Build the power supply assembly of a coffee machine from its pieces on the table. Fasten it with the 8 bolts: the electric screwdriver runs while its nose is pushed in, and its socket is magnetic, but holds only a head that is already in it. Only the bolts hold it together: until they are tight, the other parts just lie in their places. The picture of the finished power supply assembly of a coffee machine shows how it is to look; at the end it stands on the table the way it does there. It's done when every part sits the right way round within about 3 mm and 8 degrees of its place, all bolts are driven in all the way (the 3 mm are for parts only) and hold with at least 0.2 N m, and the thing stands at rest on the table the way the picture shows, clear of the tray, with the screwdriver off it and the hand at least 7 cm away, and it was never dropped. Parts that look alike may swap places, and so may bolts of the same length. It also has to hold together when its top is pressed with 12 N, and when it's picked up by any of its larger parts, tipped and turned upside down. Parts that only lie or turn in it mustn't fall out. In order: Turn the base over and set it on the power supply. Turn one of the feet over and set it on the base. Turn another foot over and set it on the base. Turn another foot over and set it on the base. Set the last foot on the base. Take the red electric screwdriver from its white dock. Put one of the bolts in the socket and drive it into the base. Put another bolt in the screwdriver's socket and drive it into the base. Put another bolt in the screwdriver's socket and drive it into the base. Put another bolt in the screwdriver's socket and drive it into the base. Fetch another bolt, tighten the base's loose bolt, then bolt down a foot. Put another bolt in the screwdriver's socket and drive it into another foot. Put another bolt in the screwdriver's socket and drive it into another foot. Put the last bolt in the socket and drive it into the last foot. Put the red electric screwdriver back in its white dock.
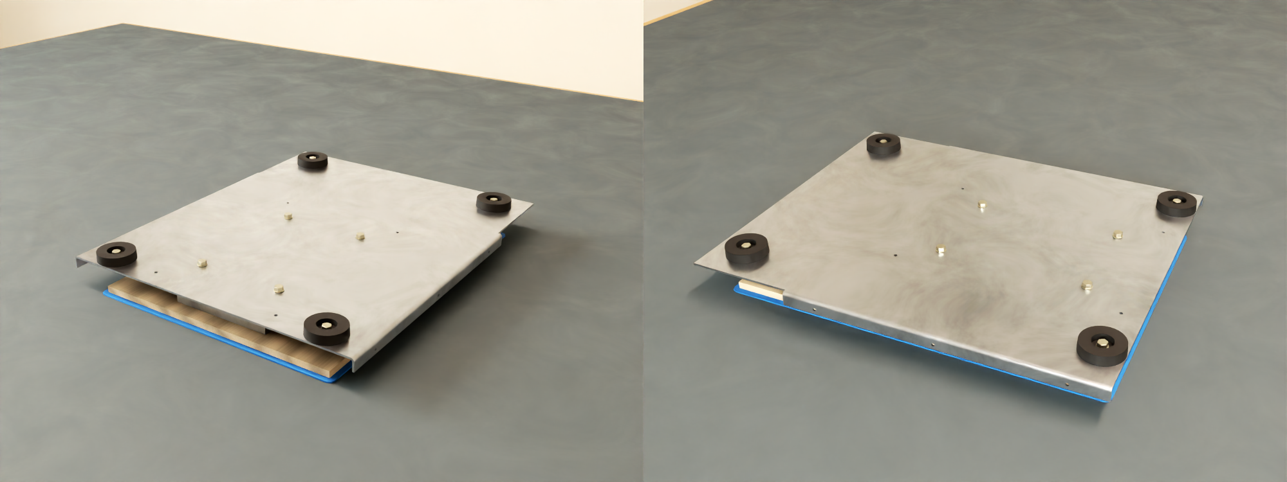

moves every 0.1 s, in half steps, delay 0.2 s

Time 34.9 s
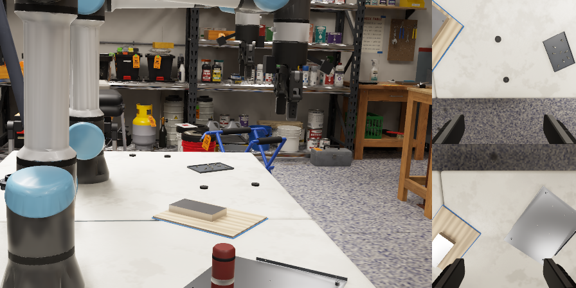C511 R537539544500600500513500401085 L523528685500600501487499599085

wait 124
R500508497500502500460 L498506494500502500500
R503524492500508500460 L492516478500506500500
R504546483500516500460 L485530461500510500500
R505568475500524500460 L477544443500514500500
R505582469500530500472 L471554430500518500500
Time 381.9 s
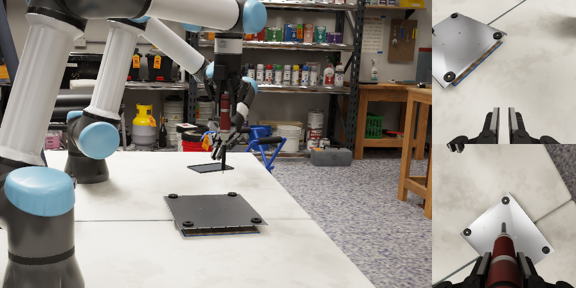C511 R508549621500600501590500456032 L503592682465573441423513562011

R539520414 L511516602525536471500
R539520414 L511518602524538469500
R542520414 L512518603524538469500
R540520418 L512518603525538471500
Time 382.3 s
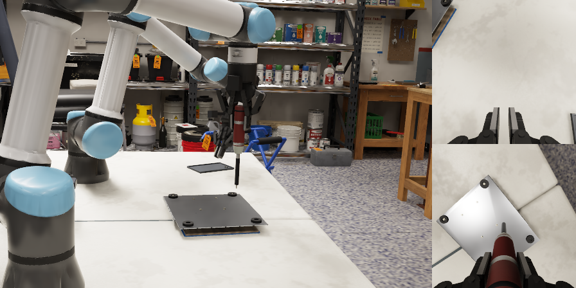C511 R517554602500600501590500456032 L505595705470588463446516582011

R535518425 L514516602525536471500
R526520444 L512514600524536469500
R518522463 L511514596522534470500
R510526481 L510524576520528477500
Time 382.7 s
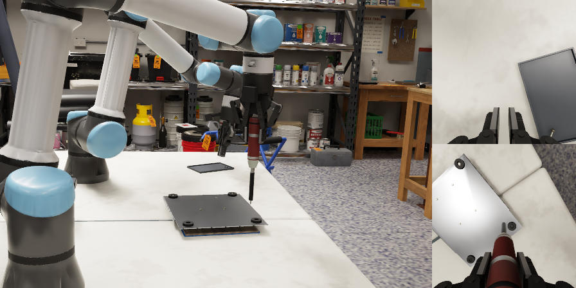C511 R525559584500600501590500456032 L508599727483597485474511596011

R502528493 L507534552515520484500
R500518500 L504538526
L501536510
R498498501 L501522502
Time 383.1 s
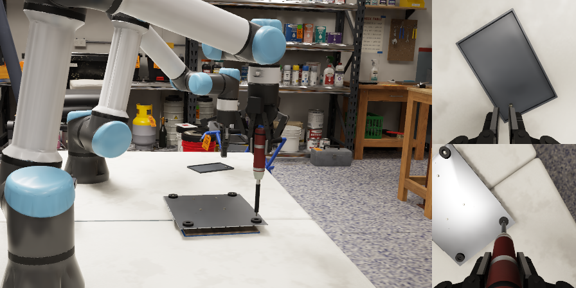C511 R528565579500600501590500456032 L510604743498600498495501600011

L500508500502500499500
hold
L500500500
hold
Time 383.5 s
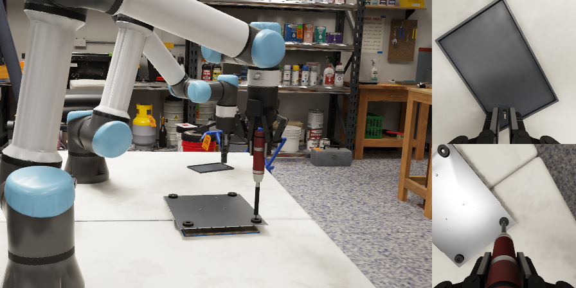C511 R527566579501600501590500456032 L510609744499600500496500600011

hold
hold
hold
hold
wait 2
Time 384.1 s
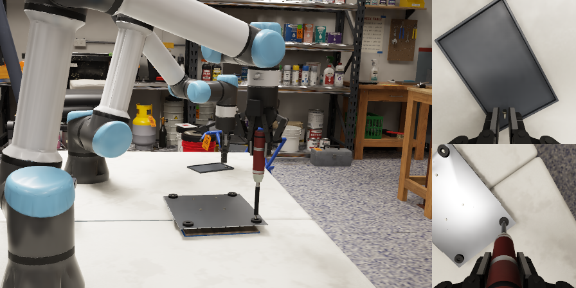C511 R527566579501600501590500456032 L510609744499600500496500600011

hold
hold
hold
hold
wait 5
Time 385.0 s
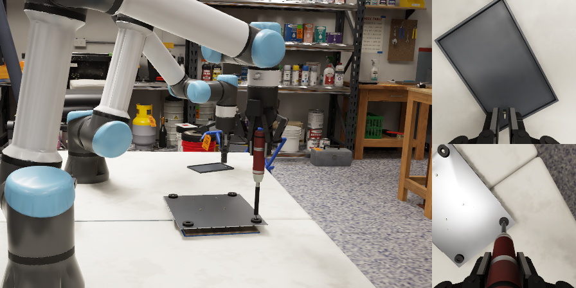C511 R527566579501600501590500456032 L510609744499600500496500600011

hold
hold
hold
hold
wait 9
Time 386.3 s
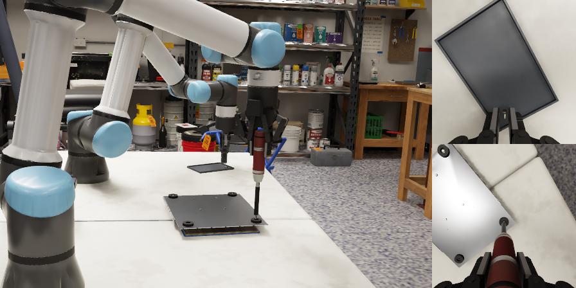C511 R527566579501600501590500456032 L510609744499600500496500600011

hold
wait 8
L500502500
R501502502 L500508500500502500500
R503506503 L503516500500504500500
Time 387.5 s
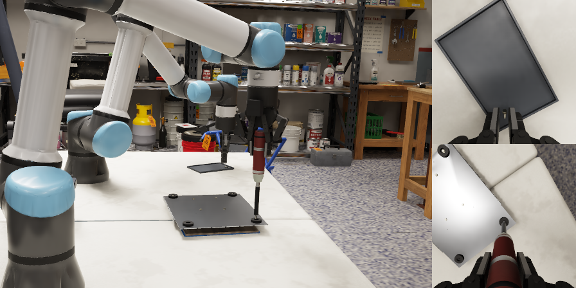C511 R527566579501600501590500456032 L510609744499600500496500600011

R501506502 L501516502
R500504500 L500514500
R500502500 L500510500
R500502500 L500508500
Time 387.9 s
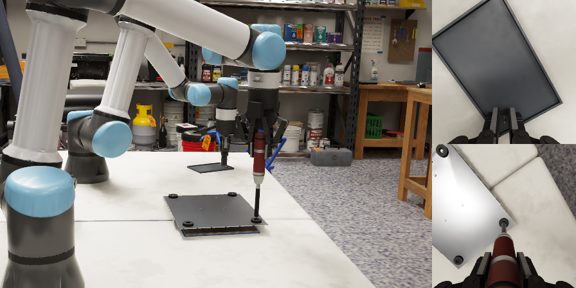C511 R528567580500600501590500456032 L510612745499600500498500600011

hold
R500500500 L500502500
L500502500
hold
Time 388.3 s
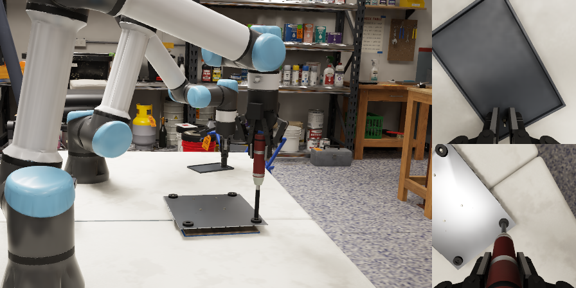C511 R528568580501600501590500456032 L510613745499600500497500600011

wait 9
R500498497 L500502500
hold
R500500497
R499502498
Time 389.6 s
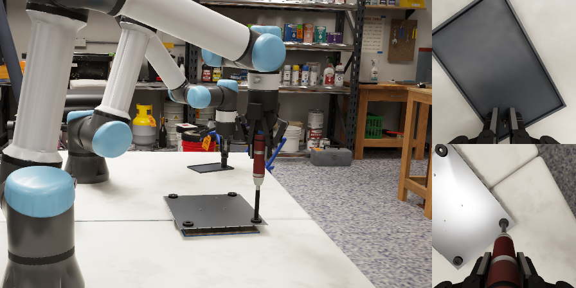C511 R528568579500600501590500456032 L510613745499600500497500600011

R500504500
R500502500
hold
hold
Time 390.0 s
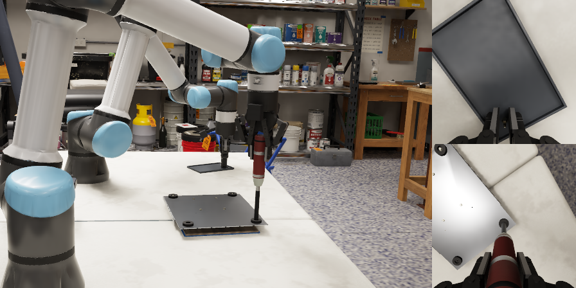C511 R528568579501600501590500456032 L510614745499600500497500600011

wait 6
L500500500500500500489
R500500500
R502502499
R500504500
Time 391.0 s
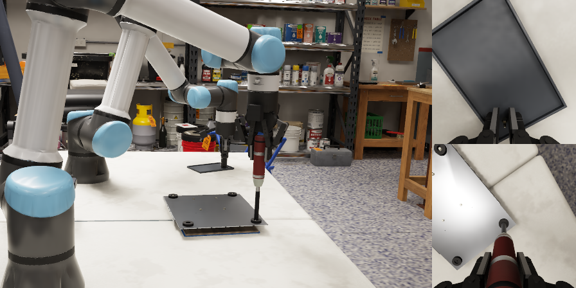C511 R528568579501600501590500456032 L510614745499600500497500600008

R500508500
R498510501 L496492501
R500512500 L493482501
L481480503
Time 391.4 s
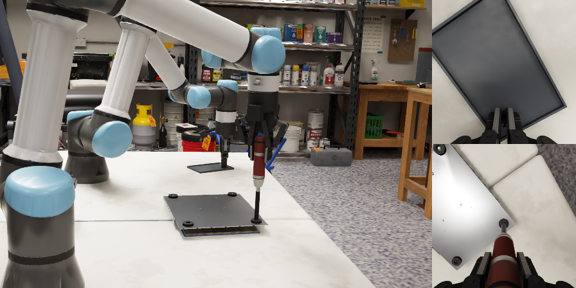C511 R528569579501600500590500456032 L510614745499600500497500600006

L467492502
R497508500 L469502503
L479506503
R500508500 L489510502
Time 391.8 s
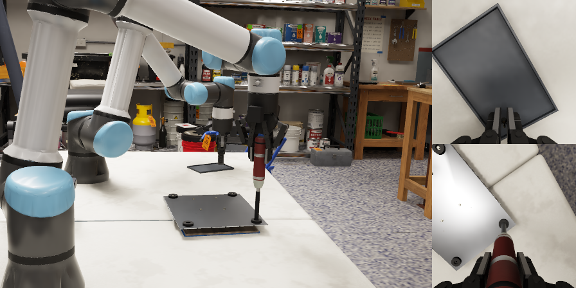C511 R528569579500600500590500456032 L506611745500600500497500600006

L497512500
L500510500
L500504500500500500514
L500500500500500500505
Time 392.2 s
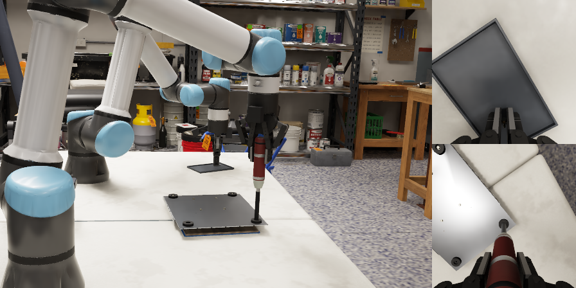C511 R528570579500600500590500456032 L503612745499600500497500600006

R498510501
hold
hold
hold
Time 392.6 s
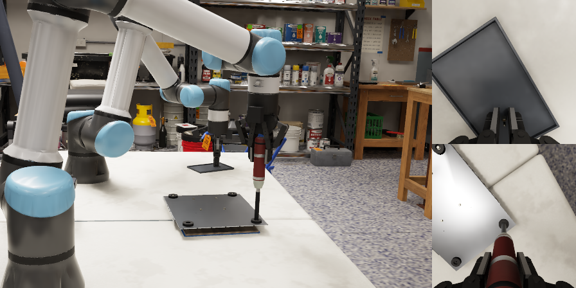C511 R528570579500600500590500456032 L503613745499600500497500600012

hold
hold
hold
hold
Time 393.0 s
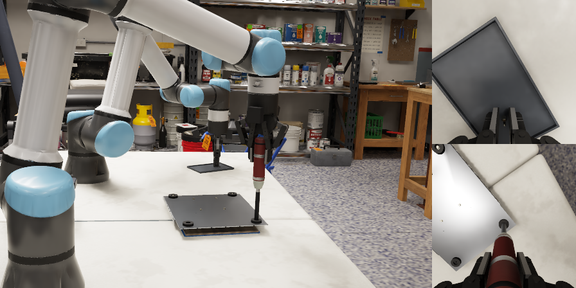C511 R528570579500600500590500456032 L503613745499600500497500600011

hold
hold
hold
hold
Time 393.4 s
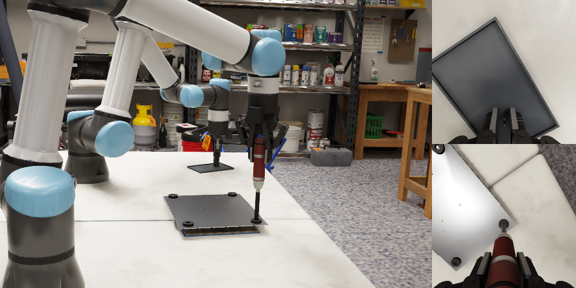C511 R528570579500600500590500456032 L503613745499600500497500600011

R499508498
hold
hold
R500508500
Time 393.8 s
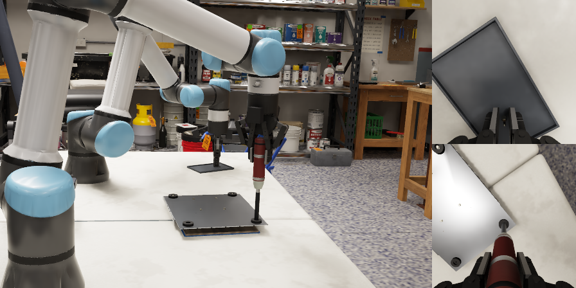C511 R528570579501600500590500456032 L503613745499600500497500600011

hold
hold
R498508501
hold
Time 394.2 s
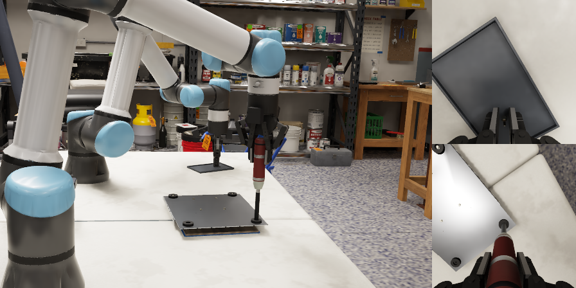C511 R528570579500600501590500456032 L503613745499600500497500600011

hold
hold
hold
R500508500
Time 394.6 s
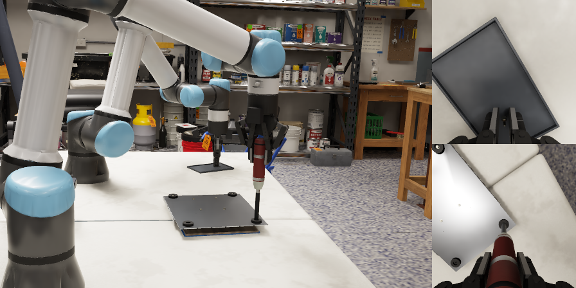C511 R528570579501600500590500456032 L503613745499600500497500600011

R499510498
hold
hold
hold
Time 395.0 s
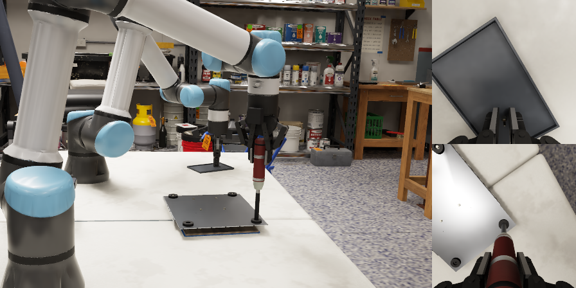C511 R528570579500600500590500456032 L503613745499600500497500600011

hold
R498508501
hold
hold
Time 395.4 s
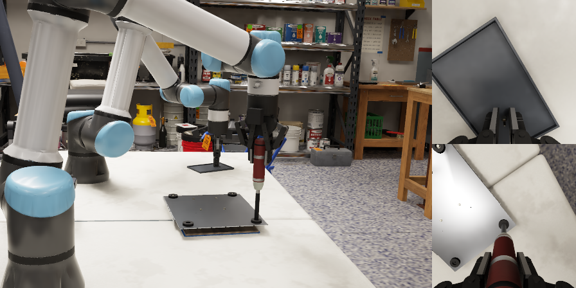C511 R528571579501600501590500456032 L503613745499600500497500600011

hold
hold
hold
hold
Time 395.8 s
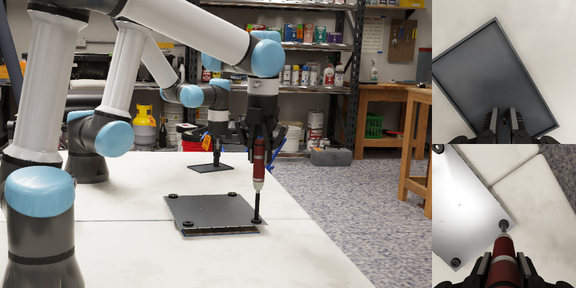C511 R528571579501600500590500456032 L503613745499600500497500600011

hold
hold
hold
R500506500
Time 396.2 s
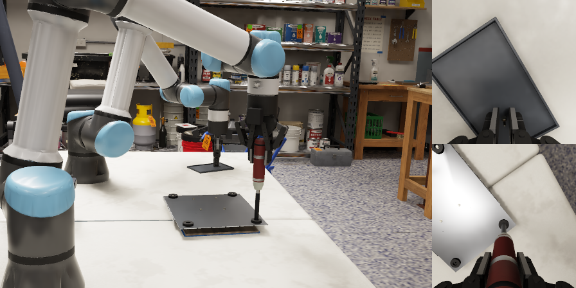C511 R528571579501600500590500456032 L503613745499600500497500600011

R500498500
R499488498
R499476498
R500466500
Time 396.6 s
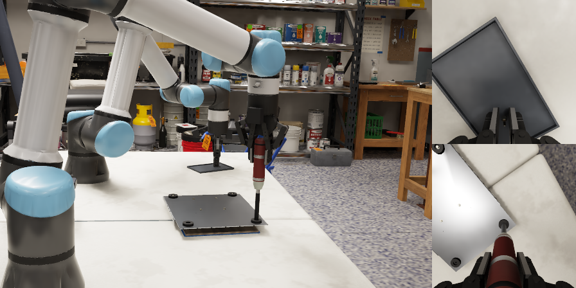C511 R528570579500600500590500456032 L503613745499600500497500600011

R500462500
R500466500
R500478500
hold
